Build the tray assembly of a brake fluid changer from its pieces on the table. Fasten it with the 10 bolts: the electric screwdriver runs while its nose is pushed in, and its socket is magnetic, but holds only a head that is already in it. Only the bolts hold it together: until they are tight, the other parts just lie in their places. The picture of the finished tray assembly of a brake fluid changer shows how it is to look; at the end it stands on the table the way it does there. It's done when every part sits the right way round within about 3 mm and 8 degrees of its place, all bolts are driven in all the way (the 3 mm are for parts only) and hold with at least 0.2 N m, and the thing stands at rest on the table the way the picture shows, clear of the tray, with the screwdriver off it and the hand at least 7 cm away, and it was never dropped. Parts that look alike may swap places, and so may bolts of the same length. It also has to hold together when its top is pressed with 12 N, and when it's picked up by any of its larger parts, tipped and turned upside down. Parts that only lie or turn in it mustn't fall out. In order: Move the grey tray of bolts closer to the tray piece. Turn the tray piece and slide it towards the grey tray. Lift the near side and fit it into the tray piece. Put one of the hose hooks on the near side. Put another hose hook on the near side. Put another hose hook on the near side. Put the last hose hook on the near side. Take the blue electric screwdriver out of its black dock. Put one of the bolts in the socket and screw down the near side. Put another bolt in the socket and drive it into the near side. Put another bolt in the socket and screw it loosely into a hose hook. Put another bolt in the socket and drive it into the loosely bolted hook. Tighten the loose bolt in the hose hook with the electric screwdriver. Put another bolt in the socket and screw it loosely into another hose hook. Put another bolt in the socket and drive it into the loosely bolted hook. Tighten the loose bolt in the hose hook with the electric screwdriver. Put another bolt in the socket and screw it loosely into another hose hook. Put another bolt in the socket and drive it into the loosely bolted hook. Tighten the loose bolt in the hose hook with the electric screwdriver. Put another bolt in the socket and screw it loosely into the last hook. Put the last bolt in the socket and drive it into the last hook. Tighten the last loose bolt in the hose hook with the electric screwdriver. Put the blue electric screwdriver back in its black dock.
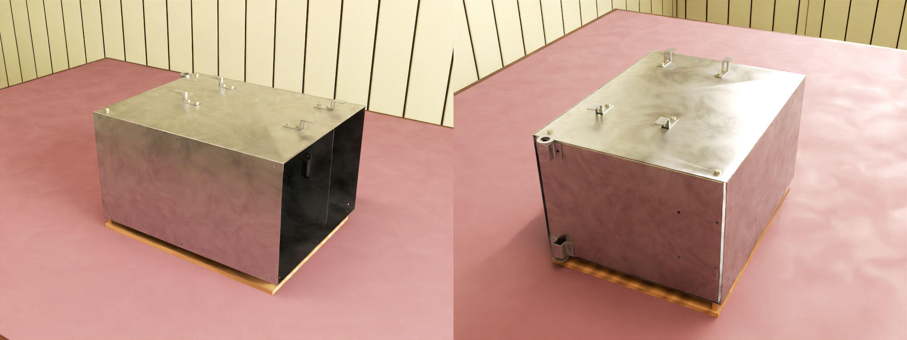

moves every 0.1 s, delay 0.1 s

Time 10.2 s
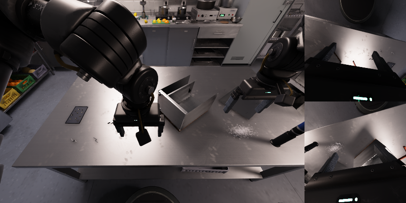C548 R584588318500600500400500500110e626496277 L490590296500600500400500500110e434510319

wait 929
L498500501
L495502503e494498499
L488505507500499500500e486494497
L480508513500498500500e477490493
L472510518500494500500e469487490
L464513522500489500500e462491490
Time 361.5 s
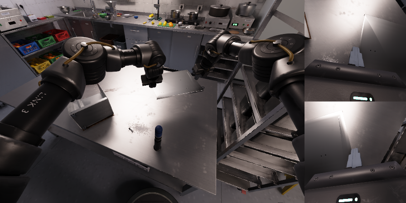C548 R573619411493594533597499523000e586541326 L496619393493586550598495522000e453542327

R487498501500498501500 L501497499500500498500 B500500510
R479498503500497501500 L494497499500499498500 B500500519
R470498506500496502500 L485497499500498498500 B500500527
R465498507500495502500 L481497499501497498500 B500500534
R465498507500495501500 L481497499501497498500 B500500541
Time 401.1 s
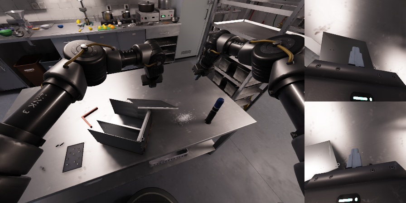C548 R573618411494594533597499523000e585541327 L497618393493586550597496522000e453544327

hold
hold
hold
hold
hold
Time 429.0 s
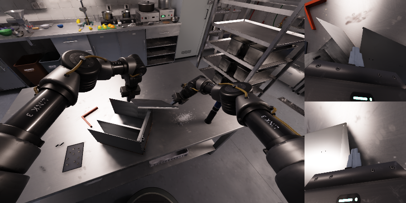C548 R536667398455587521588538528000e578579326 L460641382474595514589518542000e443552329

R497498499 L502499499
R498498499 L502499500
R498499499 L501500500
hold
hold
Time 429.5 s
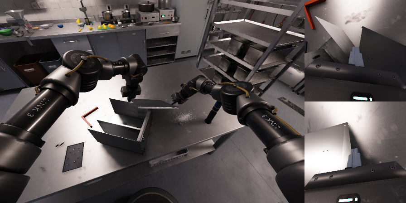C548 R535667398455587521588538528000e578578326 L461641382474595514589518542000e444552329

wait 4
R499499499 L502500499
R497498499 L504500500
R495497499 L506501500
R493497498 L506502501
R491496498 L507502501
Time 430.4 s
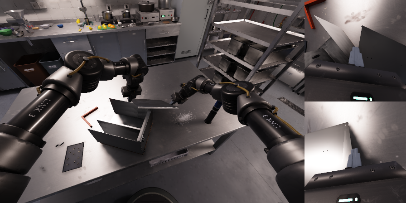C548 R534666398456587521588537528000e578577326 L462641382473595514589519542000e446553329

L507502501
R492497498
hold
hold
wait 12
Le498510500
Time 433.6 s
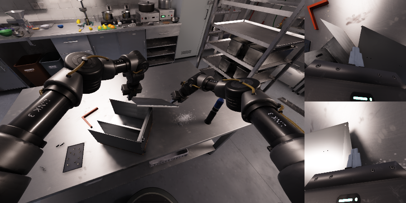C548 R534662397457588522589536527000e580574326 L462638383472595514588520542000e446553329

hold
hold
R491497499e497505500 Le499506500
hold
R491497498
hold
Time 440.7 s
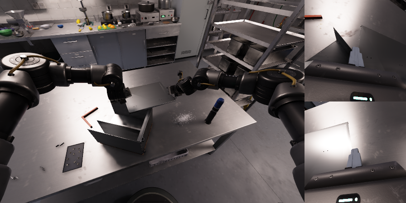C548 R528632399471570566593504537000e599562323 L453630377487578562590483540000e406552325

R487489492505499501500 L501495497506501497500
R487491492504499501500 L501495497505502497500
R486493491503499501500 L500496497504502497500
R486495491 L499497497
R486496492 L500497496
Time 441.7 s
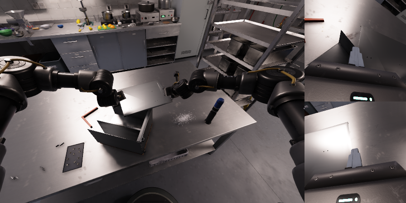C548 R522628394473565571593499536000e597561324 L447629374490573567590478537000e398553323

R486500490 L500497495
R486499491 L500498497501502498500
R486498492 L500498497
R486499492 L499498496
R486498490500499501500 L500497495
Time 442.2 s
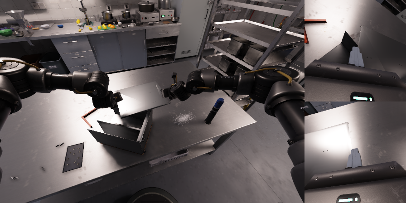C548 R519628391474565571594499535000e596561324 L443629372491573568591478536000e394553321

R487498490 L500497495
R487498490500499502500 L500497496
R487499491 L500498497501502498500
R486499491499499502500 L500498497
R486498492 L499498496
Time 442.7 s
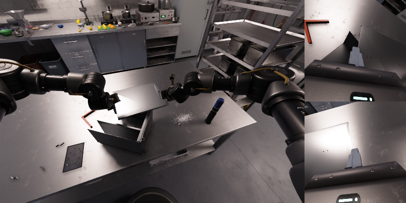C548 R516628388475565572594499534000e593562325 L440629369492573568591478535000e389553319

R486498492 L499497495
R487499490500499502500 L500497495
R487499490 L500497496501502499500
R486498491 L499497497
R486498492 L499498496
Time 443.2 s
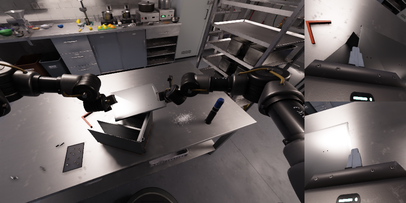C548 R512629385475565572594499533000e590562326 L437629367492573568591478534000e386553316

R486499491499499502500 L499498495
R487499491 L500498495
R487498491 L500497497501502498500
R487497491500499501500 L500497497
R487497491 L499498496
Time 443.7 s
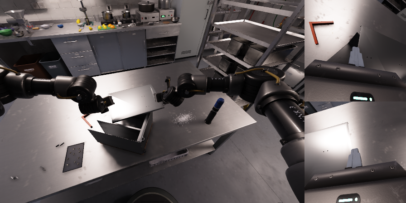C548 R510629383476565572595499533000e588563326 L434629365492573568592478534000e383553315

R486498491500499502500 L499498495
R487499491 L500498495
R487499491 L500497497500502498500
R487499491499499502500 L500498497
R487498491 L499498496
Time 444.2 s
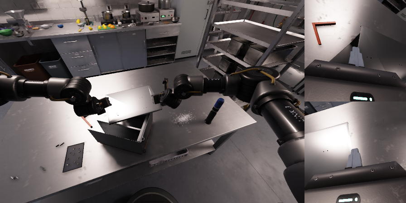C548 R506629380476565572595499532000e585563327 L430629363493573568592478533000e378554312

R487497489500500501500 L499498495
R487497490 L499497497501502498500
R487498491 L500498496
R487499492 L500498496
R488499492 L500498495
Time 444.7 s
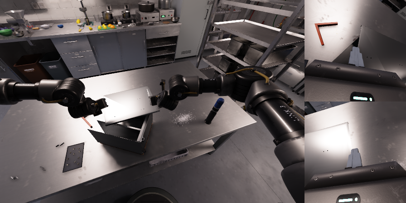C548 R503628377478565573595499531000e581564328 L427629361494573568592478532000e374554308

R487499491 L500497496
R487498491 L500497495
R487499490499500502500 L500497497501502498500
R488499490 L500497497
R487499491 L499497496
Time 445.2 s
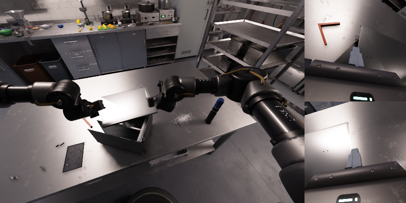C548 R500629374478565573595499530000e576565329 L423630358495573568592478531000e369555304

R487498492 L500497495
R488499491500499502500 L500498497501502498500
R488499491 L500498497
R487499491 L499497496
R487498492 L500497495
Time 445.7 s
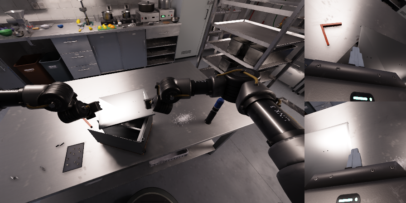C548 R497629371478565573596499529000e572565329 L420630356495573568593478530000e365556300

R488499490500500502500 L500497496
R488499490 L500498496
R489499492 L500498497501502498500
R491498494
hold
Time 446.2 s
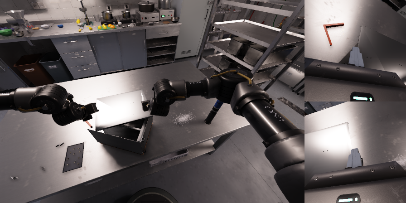C548 R494629368479565573596499528000e569566329 L417630354496573568593478529000e361557295

R494498497
hold
R494498497e507582480 L506497500e501580485
L505498500
R493502495 L503499498
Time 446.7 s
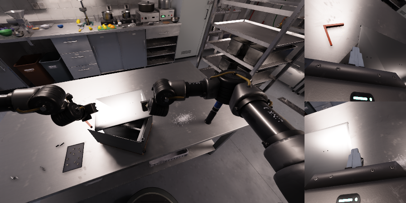C548 R493628368479564574596499529000e569572328 L417630354496573568593478529000e361561295

R488500494500499502500 L499498497
R490504492 L494504494
R492506493 L494506494
R493508495 L497507496
R494508497 L501507498
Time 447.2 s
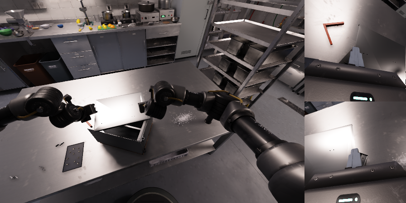C548 R489630366478565573596500529000e567588324 L416631352498573569593476528000e359578288

R494507497 L503506499
R494505498 L504505499
R494504498 L506506500
R495505499 L506507501
R497506500 L507508501
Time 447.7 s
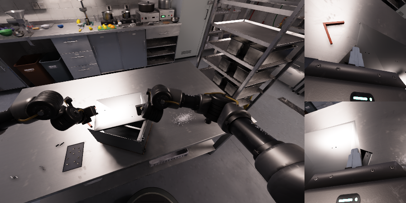C547 R486632365478564573596500529000e565589324 L417632353497572570593476528000e360579289

R498506501 L507508501
R500507502 L508508501
hold
hold
hold
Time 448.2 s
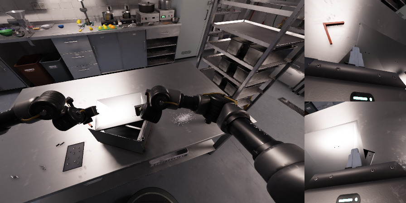C547 R485632365477563574596501529000e564589325 L418632353497571570593476528000e360580290

Le504515496
hold
R501506502 L505508502
hold
hold
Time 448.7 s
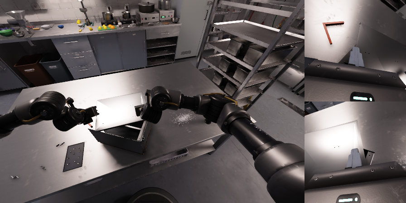C547 R485633365477563574596501529000e564589325 L418633353497571570593476528000e361583289

hold
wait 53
R501505502 L505507502
R501504503 L505505502e501497503
R501500503 L505501502
R501495502 L504496502e501488507
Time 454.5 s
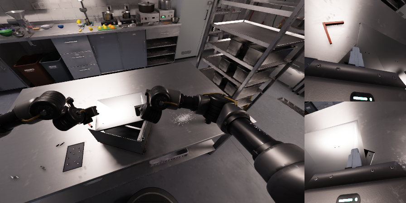C548 R485632364477564573596500529000e564589324 L418633352497572569593476528000e361581289

R501488502 L503490501e501482509
R500483500e492481506 L501483500e501476510
R500483499e493475508 L500484499
R499488499e495477507 L500488499e501483506
R500495500 L500495499
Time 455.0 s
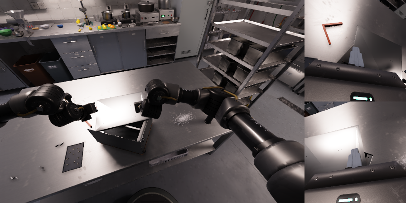C548 R485625364477564573596501529000e561581327 L419626352498573569593476528000e361572293

L500497501
hold
hold
hold
hold
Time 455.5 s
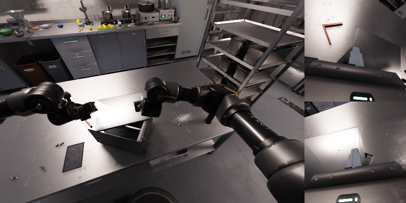C548 R485625364477565573596501529000e561580327 L419626352498573569593476528000e361571293

hold
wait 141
R500498500 L500499500
R500493500e500492500 L500493500
R500485500e500484500 L500485500e501485501
R501480499e500479500 L501479499e501479501
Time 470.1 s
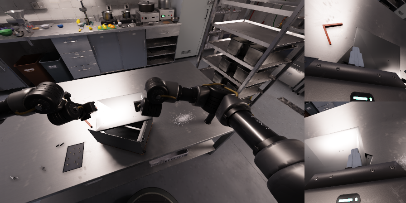C548 R485625364477565573596501529000e561580326 L419625352498573569593476528000e361571293

R501481499e500481499 L501482499
R500487499 L501487500
R500496500
L500500500
hold
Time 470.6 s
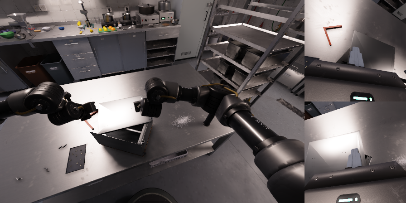C548 R485625364478565573596501529000e561580327 L419625352498573569593476528000e361571293

hold
hold
hold
R499499500 L499500499 B500500506
R491500499500498500500 L492500495500498500500 B500500520
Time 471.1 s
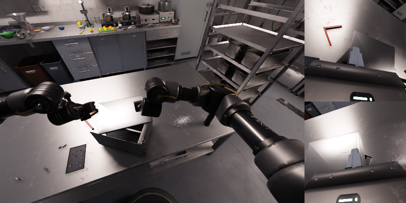C548 R485625364477565573596501529000e561580327 L419625352498573569593476528000e361571294

R478500497500496500500 L479500487500496500500 B500500539
R465500494500494500500 L468500480500494500500 B500500553
R462498493500493500500 L467500478500494500500 B500500558
R474498494 L477500484500495500500 B500500554
R495499498e497495500 L495499495500498500500 B499500543
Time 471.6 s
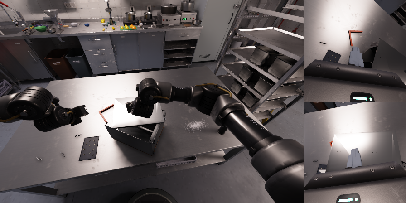C548 R473625363472565571593500537000e558580325 L408626345493573568590476535000e358569289

R516500503500502500500 L515499508500502500500 B499500524
R532500506500505500500 L529498518500505501500
R537501506500506501500 L534499522500507501500
R530501505500506501500 L527500519500506500500
R516500502 L514500510
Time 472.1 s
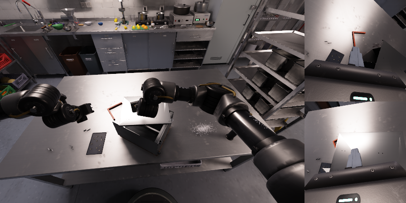C548 R483625364476565573595501530000e559579326 L417626351497573569593477529000e359571291

R504498499 L504499502500501500500
R501499499 L500499499
L502500500
hold
hold
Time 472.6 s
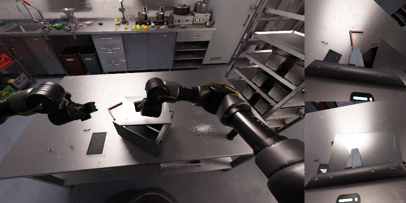C548 R485625364477565573596501529000e561579327 L419626352498573569593477528000e362571294

hold
hold
hold
hold
hold
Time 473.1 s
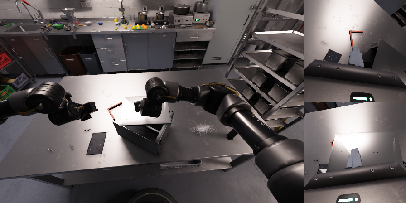C548 R485625364477565573596501529000e561579327 L419626352497573569593477528000e362571294

hold
hold
hold
hold
hold
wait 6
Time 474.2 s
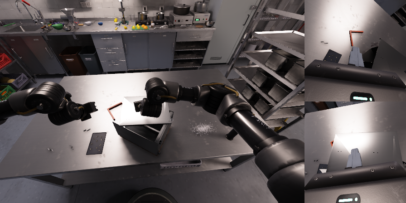C548 R485625364477565573596501529000e561579327 L419626352497573569593477528000e362571294

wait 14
R503500500 L502500501
R507500501499500500500e506494502 L505500502499501500500
R515500503496501500500e512486504 L510500504497502501500e508491512
R524500506492502499500e519475506 L515500507494503501500e513483518
R533502507488503498500e524467506 L521500510491505502500e517478522
R539503507483505497500e526462505 L526503512487508502500e521476525
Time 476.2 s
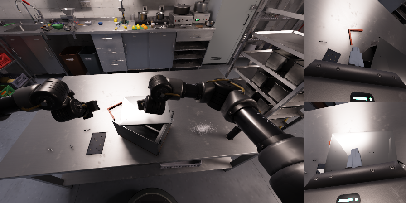C548 R492625366479570568596502527000e568570329 L423626354499576564594479527000e367566301

R542503506479506497500e525461503 L529503513484510502500e525472527
R542503505477507496500e520462501 L529504512483511502500e527471526
R541504505476508495500e514464499 L528505512483511502500e529473524
R540504505477508495500e508467499 L527506512483511502500e530478522
R538506505479507495500e505471499 L524507510486509501500e529483520
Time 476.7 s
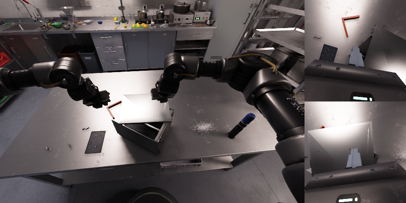C548 R511623368490589544599504516000e577552329 L436624360504590543598488515000e377551311

R536509504483506496500e502478499 L520510507489507500500
R530508504487505497500e501484499 L515509506493505500500e518497510
R522507503492503498500 L510506504496503500500
R514504502496501498500e501493499 L506502503
R508504500
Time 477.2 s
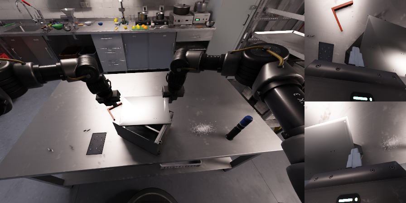C548 R528632371499598518600500506000e579546328 L446633364507596526599491506000e389552318

R503501501e499494499 L501501500
hold
R501500500
hold
R501500500
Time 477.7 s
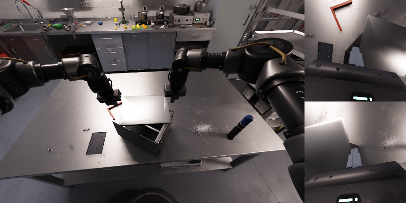C548 R530631371499598517600500506000e579543328 L446632364507596526599491506000e390551319

hold
hold
hold
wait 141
R500503500 L500502500
R500506500 L500506499
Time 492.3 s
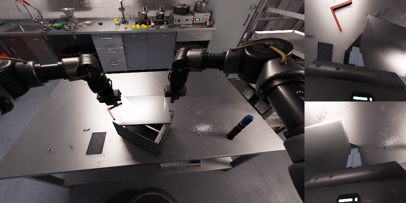C548 R530632371499598517600500506000e578544328 L446632364507596526599491506000e390551319

R500512499500501500500 L501512499
R499517498 L501516499
R499519498 L501519499
R499518499 L501518500
R499515499 L501515500500501500500
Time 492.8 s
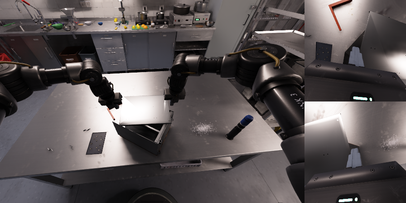C548 R529638371500598517600500505000e578548329 L446638364507596526599491506000e390555319

R498512499 L501511500
R497508499 L503508499
R497507499 L503507499e503501502
R497504500e496502501 L504504500
R496502500 L504501500
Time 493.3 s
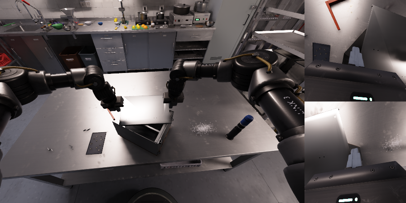C548 R528642370500598517600499505000e576551329 L448643364507596526599491505000e392556320

L504498501
R499502498 L502502499
R499499500
hold
hold
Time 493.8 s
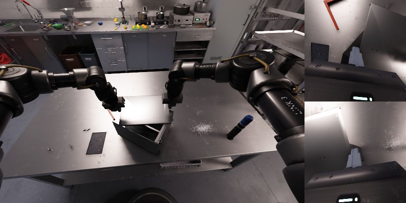C548 R527644370500598517600500505000e575552329 L449644364507596526599491505000e393557320

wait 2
R499499500
R498499500 L501500500
R496499500 L503500500
R494499500 L505500501
R493500499500500501500 L507500501
hold
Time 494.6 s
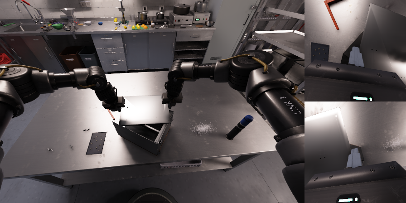C548 R527644371500598517600499505000e574552330 L449644364507596526600492505000e393557321

L506500500
R494500499
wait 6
L507500501
R493500499
hold
hold
hold
hold
L507500500
hold
hold
hold
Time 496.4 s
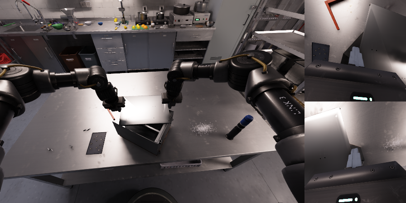C548 R527644371501598518600498504000e574552330 L449644364506596526600493506000e394557321

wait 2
R492499499 L508499500
R492498499 L508498500
R492496499 L508496500
R492493499 L508493501
R491491498 L509491501
R491492498 L509491500
R492493498 L509492499
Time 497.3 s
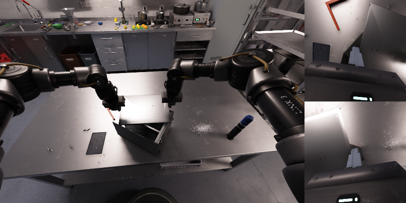C548 R527642371501598518600498504000e574550329 L449642364505596526600493506000e394556321

R491494498 L509493500
R491495498
R491496498 L509496500
hold
hold
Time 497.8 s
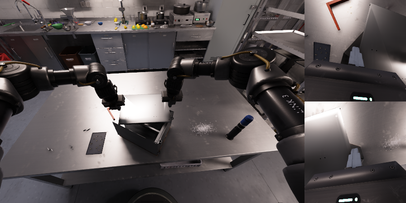C548 R527641370502598517600498504000e574550329 L449641364505597526600493506000e394555321

hold
hold
Re502512500 Le498517499
hold
hold
hold
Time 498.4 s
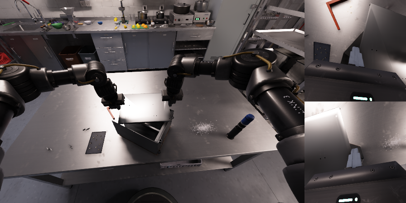C548 R527639370502598517600498504000e575550329 L449639364505597526600493506000e393557320

hold
hold
hold
hold
hold
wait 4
